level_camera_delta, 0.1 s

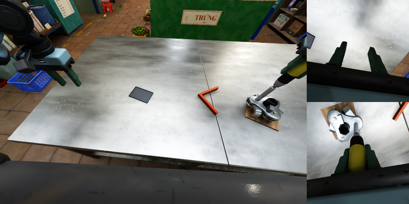R 483 242 296, 10 98 15, -84 0 55, 32. L -316 288 294, 0 100 1, -100 0 4, 49. Base. Camera 458, 0 82 58, 100 0 0

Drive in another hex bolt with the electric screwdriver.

R500506500499500501468 L500500500 B500500500
